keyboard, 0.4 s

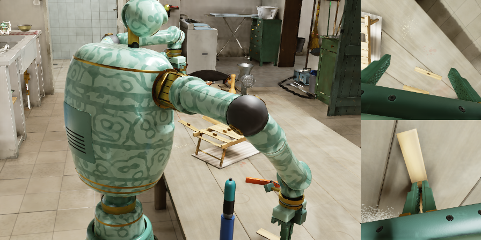R 323 707 958, 0 100 0, 70 0 72, 7. L -20 450 1788, 0 100 0, -67 0 75, 110. Base. Camera 1507, 1 34 94, 100 -2 0

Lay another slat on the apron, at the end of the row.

R> d23 r53 w20 e25 x7
